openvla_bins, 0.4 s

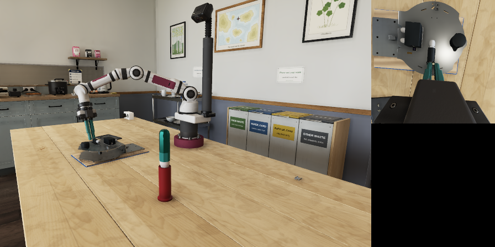R -468 69 1174, 20 98 -2, -74 14 -65, 6. Camera 377, 1 -98 -19

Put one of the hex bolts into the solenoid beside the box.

129 132 128 127 127 129 17
